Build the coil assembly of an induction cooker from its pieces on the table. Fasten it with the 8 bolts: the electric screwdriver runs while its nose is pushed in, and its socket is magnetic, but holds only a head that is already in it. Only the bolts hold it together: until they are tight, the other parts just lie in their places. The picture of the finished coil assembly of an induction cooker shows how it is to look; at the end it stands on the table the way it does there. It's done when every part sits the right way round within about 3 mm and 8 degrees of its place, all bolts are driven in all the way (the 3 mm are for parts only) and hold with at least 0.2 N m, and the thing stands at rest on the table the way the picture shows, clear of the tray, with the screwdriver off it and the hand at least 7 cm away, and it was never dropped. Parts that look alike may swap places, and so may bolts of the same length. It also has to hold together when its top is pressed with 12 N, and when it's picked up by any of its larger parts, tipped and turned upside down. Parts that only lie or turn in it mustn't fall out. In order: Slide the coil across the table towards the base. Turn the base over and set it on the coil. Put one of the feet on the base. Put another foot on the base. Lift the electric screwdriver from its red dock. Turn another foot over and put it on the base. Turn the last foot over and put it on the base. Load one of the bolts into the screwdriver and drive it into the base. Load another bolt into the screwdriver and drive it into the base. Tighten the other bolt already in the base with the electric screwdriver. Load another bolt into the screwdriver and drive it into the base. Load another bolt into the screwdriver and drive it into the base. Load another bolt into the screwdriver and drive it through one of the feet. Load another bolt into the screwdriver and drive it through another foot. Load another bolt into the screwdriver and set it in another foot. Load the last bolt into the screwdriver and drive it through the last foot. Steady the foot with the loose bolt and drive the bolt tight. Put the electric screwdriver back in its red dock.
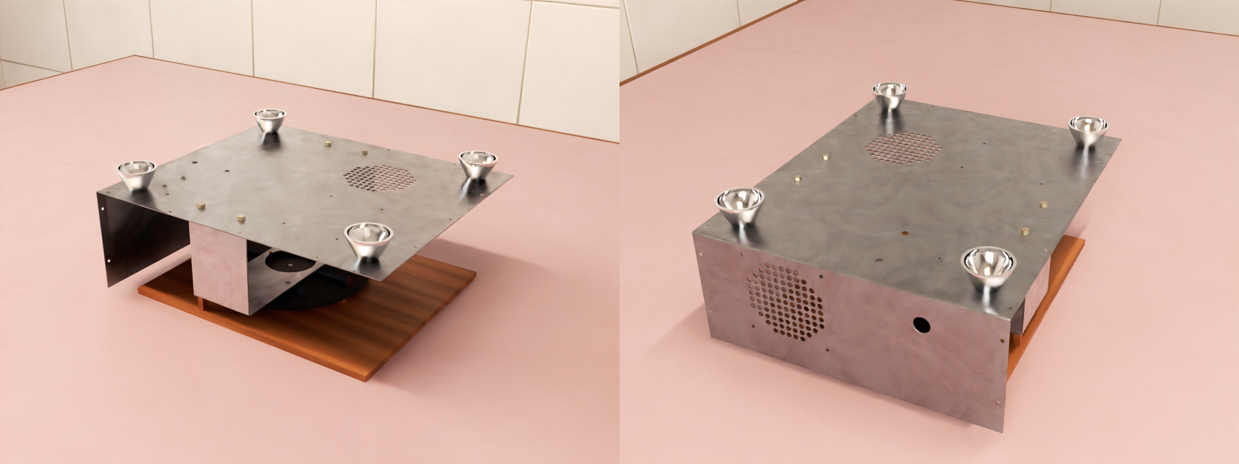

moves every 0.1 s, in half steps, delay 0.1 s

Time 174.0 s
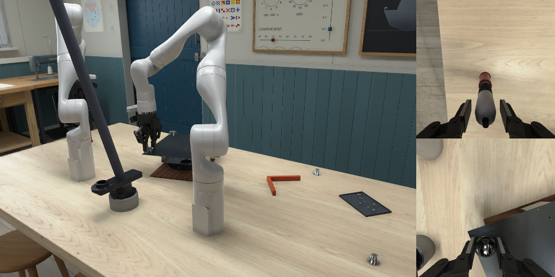C518 R438619581500600500561500579034e502501553 L332604700501600499579499439048e355488635

L500518500
hold
L500502500
L500500500501500502460
L500500500501500502460
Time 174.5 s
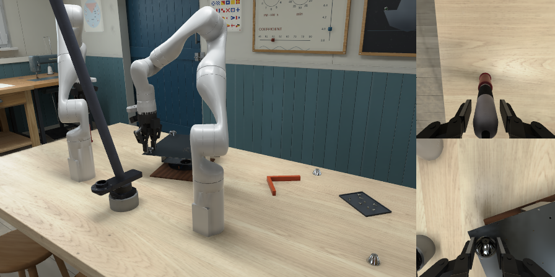C518 R438619581500600500561500579034e502501553 L332607700500600500580500439048e355488635

L500498500500500500460
L499498498500500500460
L500500500500500500490
L500500500500500500490
L500500500500500500490
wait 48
R500502500502500499515
